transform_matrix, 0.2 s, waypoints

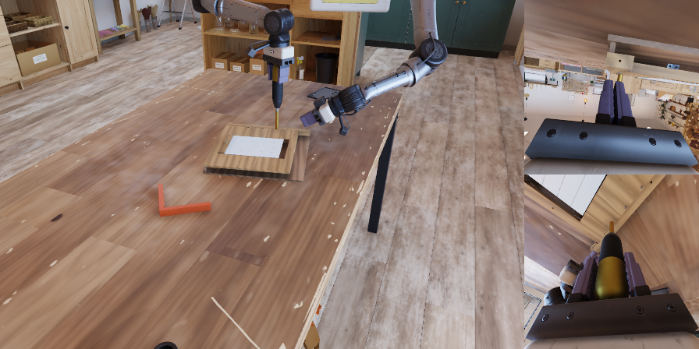R 472 -236 218, 1 0 -100, -69 -73 -1, 36. L 464 -137 67, -12 -84 -54, 99 -15 0, 2. Base. Camera 1817 -128 650, -85 -10 -51, -12 99 0
right matrix: 0.726 -0.688 0.012 0.472 -0.688 -0.726 0.000 -0.236 0.008 -0.008 -1.000 0.218; gripper: 0.036
left matrix: 0.079 0.989 -0.124 0.464 0.530 -0.147 -0.835 -0.137 -0.845 0.000 -0.535 0.067; gripper: 0.002
base: 0.000 0.000 0.000

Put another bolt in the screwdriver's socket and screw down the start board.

right matrix: 0.726 -0.688 0.012 0.472 -0.688 -0.726 0.000 -0.236 0.009 -0.008 -1.000 0.218; gripper: 0.000
left matrix: 0.072 0.993 -0.089 0.466 0.572 -0.114 -0.812 -0.144 -0.817 0.007 -0.576 0.064; gripper: 0.004
